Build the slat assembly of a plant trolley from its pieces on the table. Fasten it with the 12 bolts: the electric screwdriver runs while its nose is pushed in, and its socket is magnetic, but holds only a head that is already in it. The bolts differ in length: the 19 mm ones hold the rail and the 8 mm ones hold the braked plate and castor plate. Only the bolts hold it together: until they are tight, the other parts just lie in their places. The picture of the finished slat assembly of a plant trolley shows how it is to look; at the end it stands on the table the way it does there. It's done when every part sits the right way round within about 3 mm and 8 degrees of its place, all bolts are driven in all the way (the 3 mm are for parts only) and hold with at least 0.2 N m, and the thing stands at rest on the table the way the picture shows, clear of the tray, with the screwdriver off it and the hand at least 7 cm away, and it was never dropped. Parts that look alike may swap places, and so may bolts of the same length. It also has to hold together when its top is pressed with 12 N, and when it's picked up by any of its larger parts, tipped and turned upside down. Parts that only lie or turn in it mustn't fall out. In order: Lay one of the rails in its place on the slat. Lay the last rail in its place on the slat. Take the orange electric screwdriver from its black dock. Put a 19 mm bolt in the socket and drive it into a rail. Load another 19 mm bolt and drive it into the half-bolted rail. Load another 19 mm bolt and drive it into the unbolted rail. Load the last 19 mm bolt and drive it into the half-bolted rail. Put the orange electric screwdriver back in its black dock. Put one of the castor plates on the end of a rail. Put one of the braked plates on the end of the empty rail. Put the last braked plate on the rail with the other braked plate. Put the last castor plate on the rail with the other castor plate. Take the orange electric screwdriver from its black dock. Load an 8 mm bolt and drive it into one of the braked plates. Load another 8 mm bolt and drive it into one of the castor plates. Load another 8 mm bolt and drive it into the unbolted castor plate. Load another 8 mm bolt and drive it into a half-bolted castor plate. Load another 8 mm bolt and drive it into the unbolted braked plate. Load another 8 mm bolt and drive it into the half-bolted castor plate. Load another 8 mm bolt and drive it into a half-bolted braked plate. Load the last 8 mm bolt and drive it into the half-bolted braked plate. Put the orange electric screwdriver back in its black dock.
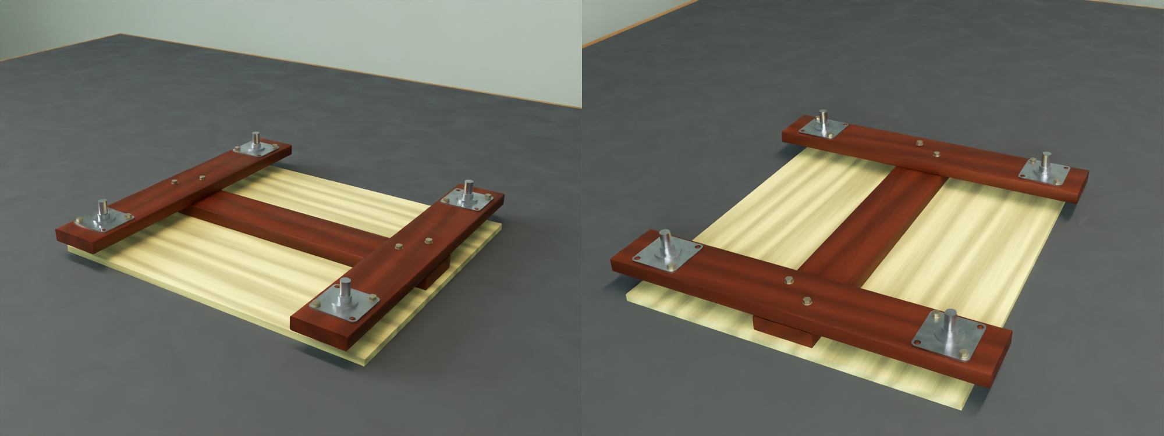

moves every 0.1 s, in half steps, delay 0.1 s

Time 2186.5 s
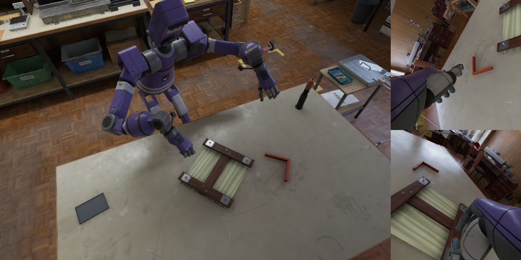C553 R478738396499600499583500445005t517533606i518562607m507544575r490540566e389716426 L584712468536592513471498596000t564405580i523419605m505416611r487422606e564701551

L429486465487502536500
L436488468487502532500
L445490473490500528500e496502480
L458494479492500523500
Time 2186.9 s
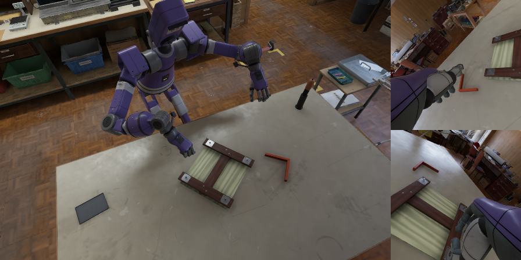C553 R478738396499600499583500445005t517533606i518562607m507544575r490540566e389716426 L569709461513599504472499596000t564405580i523419605m505416611r487422606e563702544

L468494483493500517500
L478496489495500512500
L487498493497500508500
L494500497
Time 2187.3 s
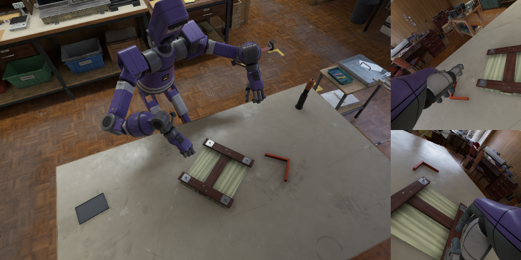C553 R478738396500600499583500445005t517533606i518562607m507544575r490540566e389716426 L562708457501600500472500596000t564405580i523419605m505416611r487422606e563703541

hold
hold
hold
hold
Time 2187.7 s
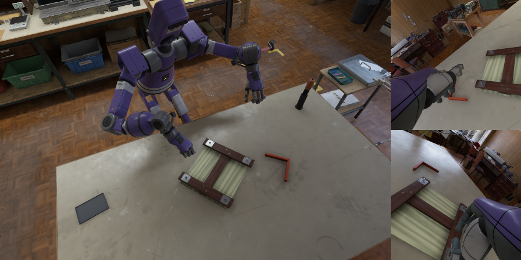C553 R478738396500600499583500445005t517533606i518562607m507544575r490540566e389716426 L562708457500600500472500596000t564405580i523419605m505416611r487422606e562703540

hold
hold
hold
hold
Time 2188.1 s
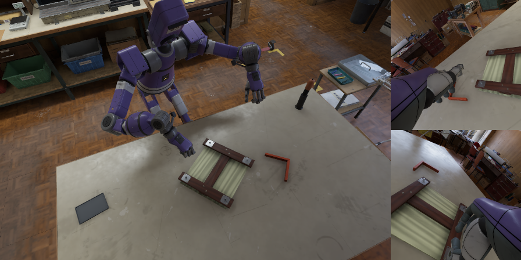C553 R478738396500600499583500445005t517533606i518562607m507544575r490540566e389716426 L562708457500600500472500596000t564405580i523419605m505416611r487422606e562703540

done
